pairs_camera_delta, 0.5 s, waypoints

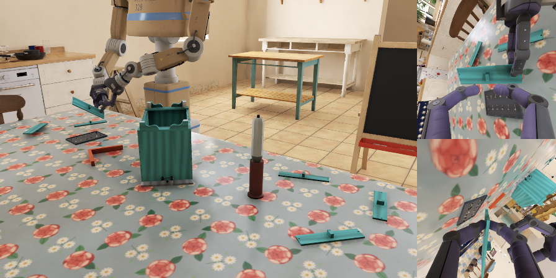R -505 -125 1606, 21 67 -71, 72 -60 -36, 0, tips 0 -8 144, 0 7 144. L -504 -168 1543, -79 55 27, 57 50 65, 22, tips 0 20 130, 0 -19 131. Base. Camera 494, -1 -94 -33

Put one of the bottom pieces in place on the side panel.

R: position x=+7 y=+1 z=-10 rotation rx=-1.0 ry=-5.1 rz=+4.0 thumb thumb_x=+0 thumb_y=+16 thumb_z=-9 index index_x=+0 index_y=-23 index_z=-12 | L: position x=-8 y=+5 z=+3 rotation rx=+0.0 ry=+0.0 rz=-0.1 thumb thumb_x=+0 thumb_y=+0 thumb_z=+1 index index_x=+0 index_y=+0 index_z=+0 | base forward=+0 left=+0 turn_left=+0.0
